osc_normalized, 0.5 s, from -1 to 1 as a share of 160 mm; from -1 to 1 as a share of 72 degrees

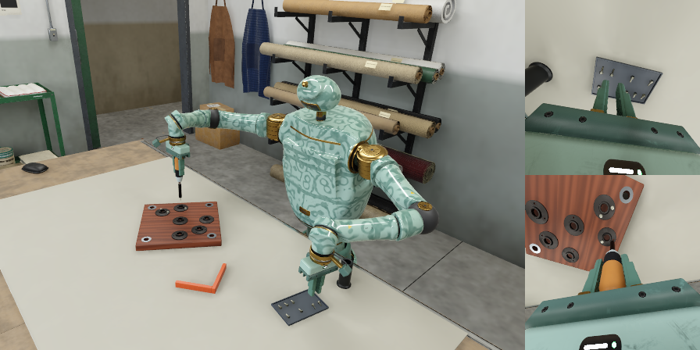R 514 -390 188, 1 1 -100, 1 -100 -1, 31. L 499 361 68, 0 -6 -100, 99 -17 1, 15. Base. Camera 1249 939 863, -61 -68 -42, -75 66 4

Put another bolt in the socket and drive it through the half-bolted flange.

[0.001, -0.006, -0.068, -0.003, -0.001, 0.000, 0.99, 0.003, 0.058, -0.185, 0.035, 0.001, -0.008, 0.74, 0.000, 0.000, 0.000]
